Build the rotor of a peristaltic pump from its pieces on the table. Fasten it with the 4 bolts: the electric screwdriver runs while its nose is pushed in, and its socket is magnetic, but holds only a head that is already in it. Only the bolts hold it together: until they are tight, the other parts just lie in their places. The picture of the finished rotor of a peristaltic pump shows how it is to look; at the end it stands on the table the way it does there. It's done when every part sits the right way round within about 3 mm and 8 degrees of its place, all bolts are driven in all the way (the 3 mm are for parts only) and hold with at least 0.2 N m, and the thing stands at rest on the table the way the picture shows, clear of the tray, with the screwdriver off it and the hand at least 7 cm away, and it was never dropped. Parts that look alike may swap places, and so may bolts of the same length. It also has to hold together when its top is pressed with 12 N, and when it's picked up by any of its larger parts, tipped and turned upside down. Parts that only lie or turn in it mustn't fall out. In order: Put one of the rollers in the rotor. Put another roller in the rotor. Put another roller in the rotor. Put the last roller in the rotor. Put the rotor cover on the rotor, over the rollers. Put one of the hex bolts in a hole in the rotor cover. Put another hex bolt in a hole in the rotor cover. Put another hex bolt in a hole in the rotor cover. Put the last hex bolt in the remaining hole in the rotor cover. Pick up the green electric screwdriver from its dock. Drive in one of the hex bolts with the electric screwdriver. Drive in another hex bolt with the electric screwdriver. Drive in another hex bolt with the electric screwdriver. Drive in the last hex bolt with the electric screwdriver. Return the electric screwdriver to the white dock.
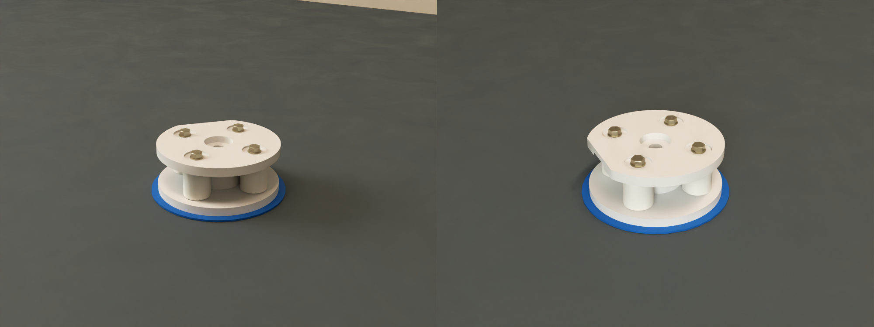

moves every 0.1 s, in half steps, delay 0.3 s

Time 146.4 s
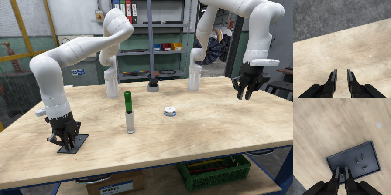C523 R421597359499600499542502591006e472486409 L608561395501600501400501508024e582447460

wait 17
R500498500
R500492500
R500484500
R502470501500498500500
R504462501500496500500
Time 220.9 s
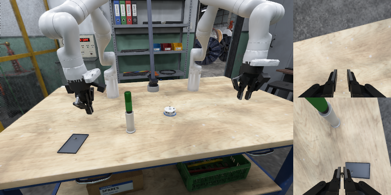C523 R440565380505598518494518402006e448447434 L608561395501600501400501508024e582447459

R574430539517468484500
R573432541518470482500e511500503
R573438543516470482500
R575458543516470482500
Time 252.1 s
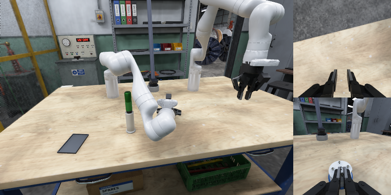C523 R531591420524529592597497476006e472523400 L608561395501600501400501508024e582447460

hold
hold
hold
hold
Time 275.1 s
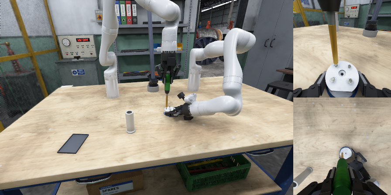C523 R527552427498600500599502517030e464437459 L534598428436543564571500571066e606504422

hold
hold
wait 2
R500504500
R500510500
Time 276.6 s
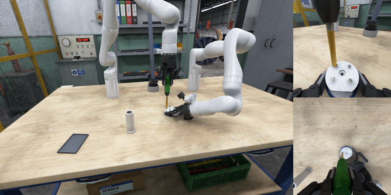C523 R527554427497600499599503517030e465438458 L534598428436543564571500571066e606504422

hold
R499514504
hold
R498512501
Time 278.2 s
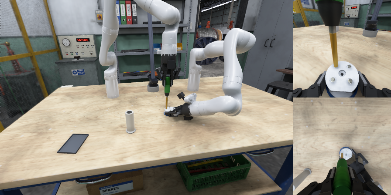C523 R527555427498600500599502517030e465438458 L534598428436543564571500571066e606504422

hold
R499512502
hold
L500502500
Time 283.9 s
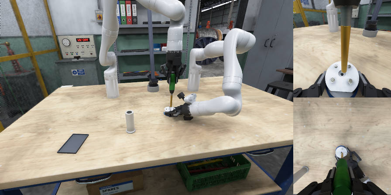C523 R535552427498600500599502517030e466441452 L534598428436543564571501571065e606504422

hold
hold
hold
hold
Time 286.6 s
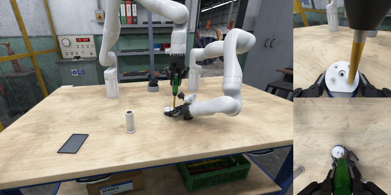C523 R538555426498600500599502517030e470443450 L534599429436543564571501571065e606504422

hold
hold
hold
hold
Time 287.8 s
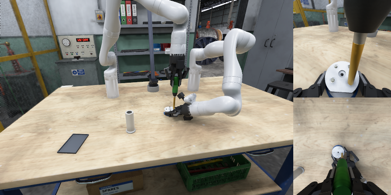C523 R538555426498600500599502517030e470444450 L534599429436543564571501571065e606505422

hold
R498516499
hold
hold
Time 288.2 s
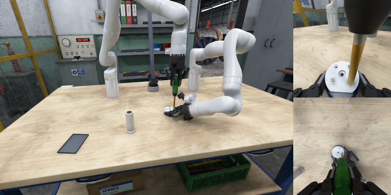C523 R538555426498600500599502517030e470444450 L534599429436543564571501571065e606505422

hold
hold
hold
hold
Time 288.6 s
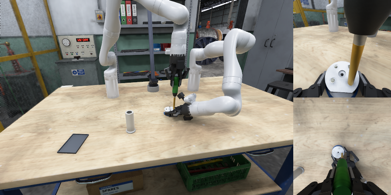C523 R538556426498600500599502517030e470444449 L534599429436543564571501571065e606505422

hold
hold
hold
R498516501
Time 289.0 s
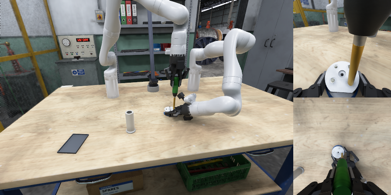C523 R538556426498600500599502517030e470444449 L534599429436543564571501571065e606505422

hold
hold
hold
hold
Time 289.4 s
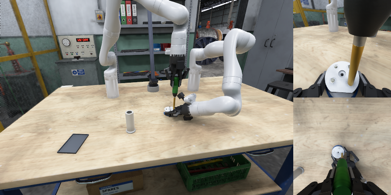C523 R538556426498600500599502517030e470444450 L534599429436543564571501571065e606505422

hold
hold
hold
R498516499
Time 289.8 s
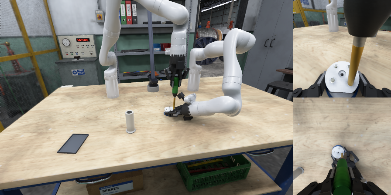C523 R538556426498600500599502517030e470444450 L534599429436543564571501571065e606505422

hold
hold
hold
hold
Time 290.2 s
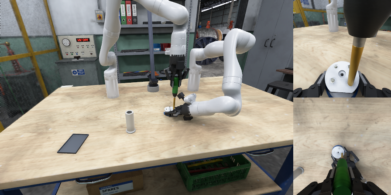C523 R538556426498600500598502517030e470444450 L534599429436543564571501571065e606505422

hold
hold
hold
hold
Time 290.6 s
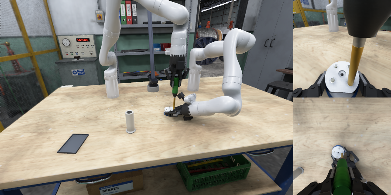C523 R538556426498600500599502517030e470444449 L534599429436543564571501571065e606505422

Re478526441
hold
hold
hold
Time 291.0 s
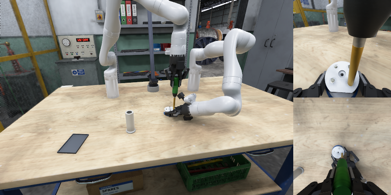C523 R538556426498600500599502517030e470444449 L534599429436543564571501571065e606505422

hold
hold
hold
hold
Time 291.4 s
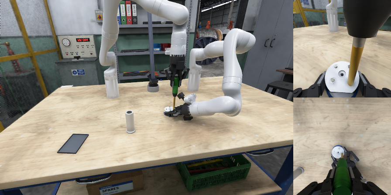C523 R538556426498600500599502517030e467447442 L534599429436543564571501571065e606505422

R498514501
R498512501
R498508501
R498498499
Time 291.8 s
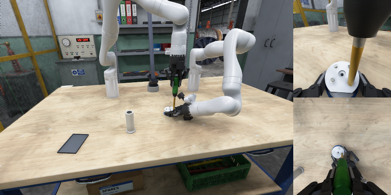C523 R538556426498600500599502517030e467447442 L534599429436543564571501571065e606505422

R498490499
R496486499
R491480495
R486478485
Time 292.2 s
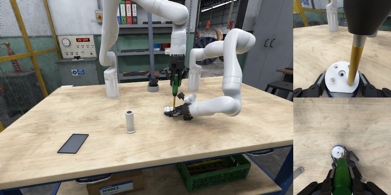C523 R538555426498600500599502517030e467446443 L534599429436543564571501571065e606505422

R479490479
R479500479
R484504485
R490504491
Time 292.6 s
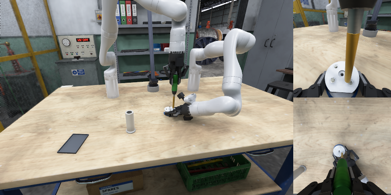C523 R536552425498600500599502517030e465445443 L534599429436543564571501571065e606505422

R494504494
R498502499
hold
hold
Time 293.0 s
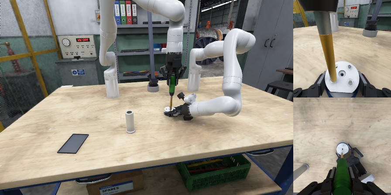C523 R533553421498600500599502517030e462445442 L534599429436543564571501571065e606505422

hold
hold
R500500500
R500504500
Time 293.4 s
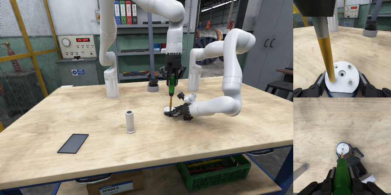C523 R532553421498600500599502517030e462445442 L534599429436543564571501571065e606505422

R500510500
R500514500
R500516500
R500512500
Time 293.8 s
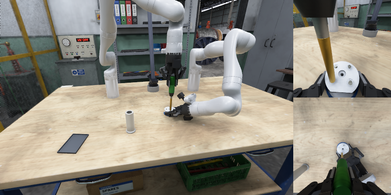C523 R532554421498600500599502517030e462445442 L534599429436543564571501571065e606505422

R500512500
R500512500
hold
R498512501
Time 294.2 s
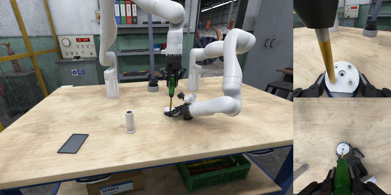C523 R533555421498600500599502517030e463446442 L534599429436543564571501571065e606505422

R498514501
hold
hold
hold
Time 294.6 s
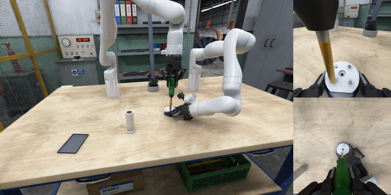C523 R533555421498600500599502517030e463446442 L534599429436543564571501571065e606505422

R498514499
hold
R498516499
hold
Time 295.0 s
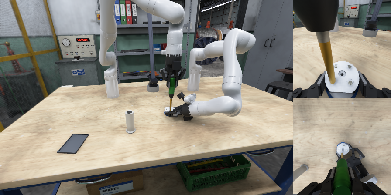C523 R533555421498600500599502517030e463446442 L534599429436543564571501571065e606505422

hold
hold
hold
hold
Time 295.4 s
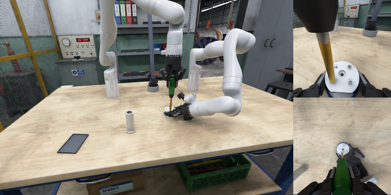C523 R533555421498600500599502517030e463446441 L534599429436543564571501571065e606505422

hold
hold
hold
Re497506489
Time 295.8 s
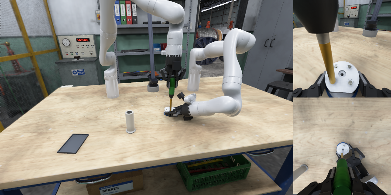C523 R533556421498600500599502517030e463446441 L534599429436543564571501571065e606505422

hold
hold
hold
R498514501
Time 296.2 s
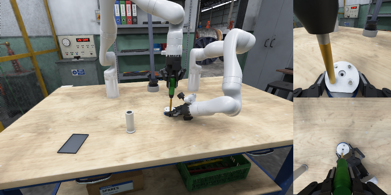C523 R533556421498600500599502517030e462446441 L534599429436543564571501571065e606505422

hold
hold
R498514499
R498516499
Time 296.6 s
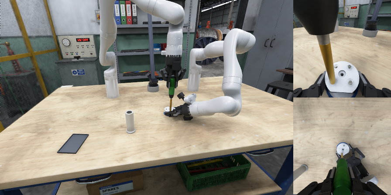C523 R532556421498600500599502517030e462446440 L534599429436543564571501571065e606505422

hold
hold
hold
hold
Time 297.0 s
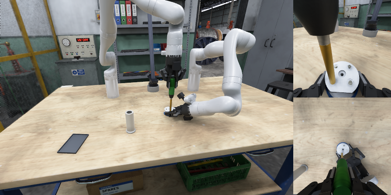C523 R533556421498600500599502517030e462446440 L534599429436543564571501571065e606505422

hold
hold
hold
R500516500
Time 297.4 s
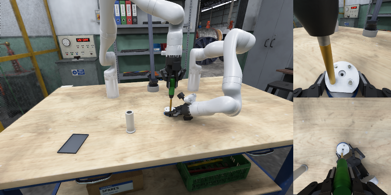C523 R533556421498600500599502517030e462446440 L534599429436543564571501571065e606505422

R498516499
hold
hold
hold
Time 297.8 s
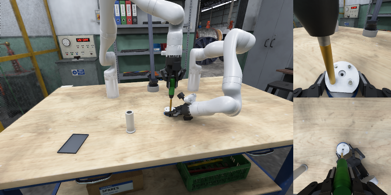C523 R533556421498600500598502517030e462446440 L534599429436543564571501571065e606505422

hold
Re499508489
hold
hold
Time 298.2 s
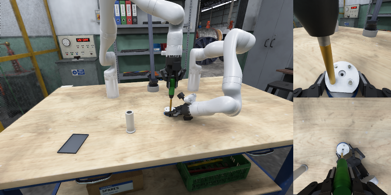C523 R533556421498600500599502517030e462446440 L534599429436543564571501571065e606505422

hold
hold
hold
hold
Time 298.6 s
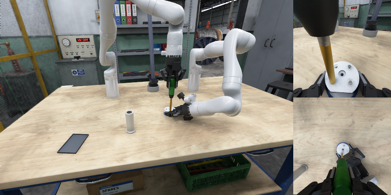C523 R533556421498600500599502517030e462447439 L534599429436543564571501571065e606505422

hold
hold
R498512501
R498508501
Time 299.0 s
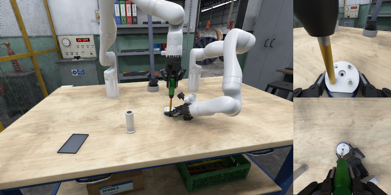C523 R533556421498600500599502517030e462447439 L534599429436543564571501571065e606505422

R498498501
R500486500
R500482506
R500476515
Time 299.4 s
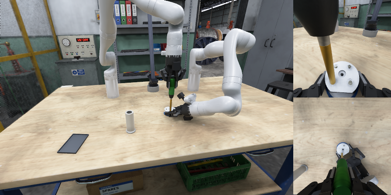C523 R532556421498600500599502517030e462447440 L534599429436543564571501571065e606505422

R504480528
R504492537
R505498539
R505500533
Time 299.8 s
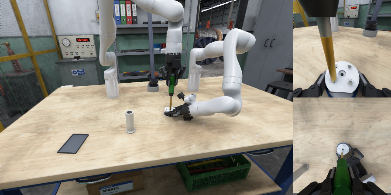C523 R532553423498600500599502517030e461445441 L534599429436543564571501571065e606505422

R501504523
R498506512
hold
R500500500
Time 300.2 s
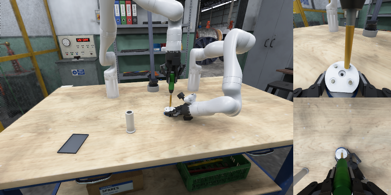C523 R533552430498600500599502517030e461443444 L534599429436543564571501571065e606505422

hold
hold
hold
hold
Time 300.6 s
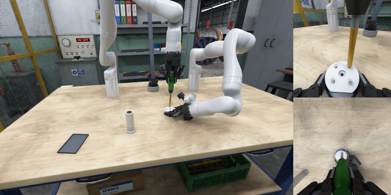C523 R533553432498600500599502517030e462443445 L534599429436543564571501571065e606505422

R500504500
R500508500
R500508500
R500510500
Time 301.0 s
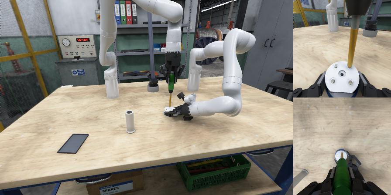C523 R533553432498600500599502517030e462443445 L534599429436543564571501571065e606505422

hold
R498510499
R498510499
R498512501
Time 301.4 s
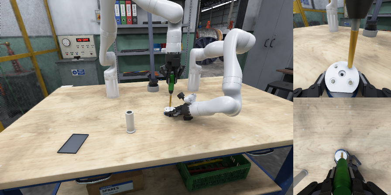C523 R534554432498600500599502517030e462444444 L534599429436543564571501571065e606505422

hold
hold
R501512504
R505512504
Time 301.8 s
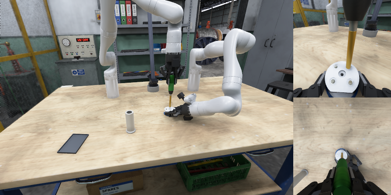C523 R533554431498600499599503517030e462444445 L534599429436543564571501571065e606505422

hold
R504506499
R506508495
hold
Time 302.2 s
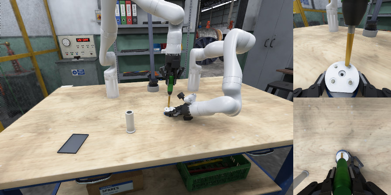C523 R533555432495600501598505517030e463445444 L534599429436543564571501571065e606505422

R504508495
R502510494
R498510493
R495510496
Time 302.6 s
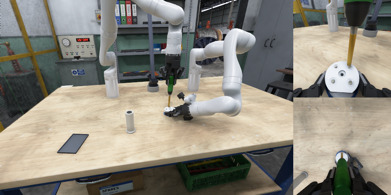C523 R533556433496600502598504517030e463445443 L534599429436543564571501571065e606505422

hold
hold
hold
R498510501
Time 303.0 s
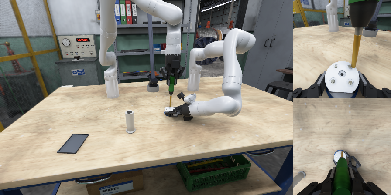C523 R534556432499600500598501517030e462444444 L534599429436543564571501571065e606505422

Re505508489
R494512498
R496512501
R496514501
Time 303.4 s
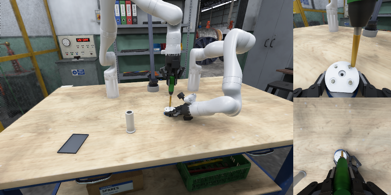C523 R534556432499600500598501517030e463444444 L534599429436543564571501571065e606505422

hold
R495514503
R496514501
hold
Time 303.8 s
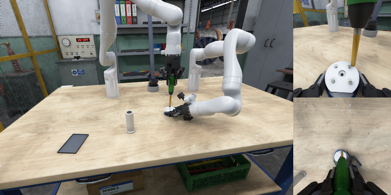C523 R534556432499600499599501517030e462444443 L534599429436543564571501571065e606505422

R495516503
R495516503
R494514500
R494512500
